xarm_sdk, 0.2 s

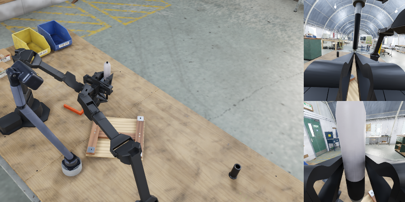R 297 43 446, 97 23 0, 23 -97 0, 32. L 279 47 276, 9 -99 14, -100 -9 4, 2. Camera -453 -778 1339, 59 43 -69, 66 -74 10
right.set_servo_cartesian([297.1, 42.5, 445.9, -108.4, -89.8, -58.3])
right.set_gripper_position(409)
left.set_servo_cartesian([278.7, 46.6, 276.2, 15.4, -81.6, 79.7])
left.set_gripper_position(23)

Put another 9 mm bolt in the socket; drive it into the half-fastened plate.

right.set_servo_cartesian([297.1, 42.5, 445.8, -139.9, -89.9, -26.8])
right.set_gripper_position(276)
left.set_servo_cartesian([278.6, 45.6, 276.5, 15.7, -81.4, 79.5])
left.set_gripper_position(0)
